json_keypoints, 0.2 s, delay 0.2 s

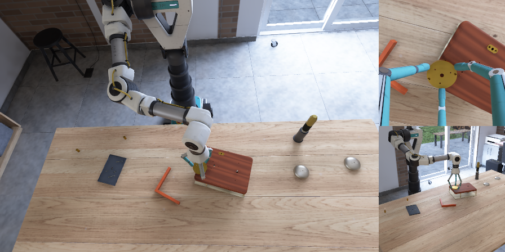R 610 121 868, 1 0 -100, 29 96 0, 57, tips 0 -35 198, 30 18 199, -30 18 199. Base. Camera 937 162 1808, -49 -8 -86, -2 100 -9
{"arm": {"points": [609.6, 121.3, 987.7, 599.4, 84.4, 867.6, 621.5, 158.3, 867.8], "thumb": [0.0, -34.8, 198.4], "index": [30.1, 17.7, 198.7], "middle": [-30.3, 17.7, 198.7]}, "base": [0.0, 0.0, 0.000]}

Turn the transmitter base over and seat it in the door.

{"arm": {"points": [609.8, 119.8, 975.7, 600.7, 89.5, 855.8, 618.6, 149.5, 855.6], "thumb": [0.0, -19.9, 195.4], "index": [8.5, 6.4, 192.8], "middle": [-8.3, 5.4, 192.7]}, "base": [0.0, 0.1, 0.000]}
